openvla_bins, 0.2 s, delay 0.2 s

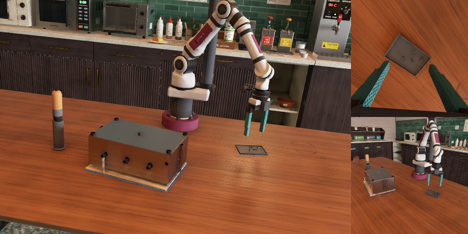R 315 55 1388, -7 93 35, 81 -15 57, 80. Camera 1355, 8 -93 -35

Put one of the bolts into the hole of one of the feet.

123 141 130 126 119 122 127
